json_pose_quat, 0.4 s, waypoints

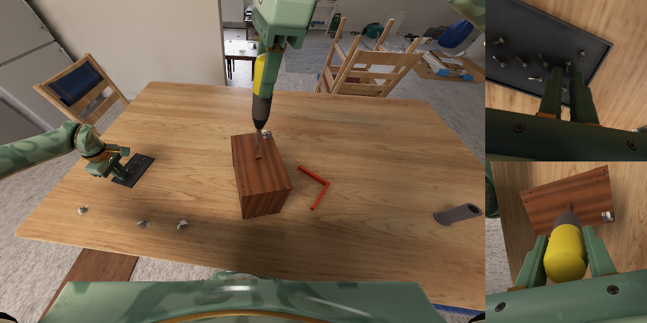R 440 -36 410, -1 9 -100, 99 13 0, 37. L 482 463 24, -1 -1 -100, -99 13 1, 10. Base. Head 0 54. Camera 157 0 562, 59 0 -81, 0 -100 0
{"right": {"position": [0.440, -0.036, 0.410], "rotation": [0.035, -0.658, -0.751, -0.030], "gripper": 0.037}, "left": {"position": [0.482, 0.463, 0.024], "rotation": [0.004, 0.658, -0.753, -0.001], "gripper": 0.010}, "base": [0.000, 0.000, 0.000], "head": [0.000, 0.941]}

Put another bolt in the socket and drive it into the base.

{"right": {"position": [0.440, -0.036, 0.411], "gripper": 0.000}, "left": {"position": [0.482, 0.463, 0.014], "rotation": [0.005, 0.658, -0.753, 0.000], "gripper": 0.013}, "head": [0.000, 0.939]}
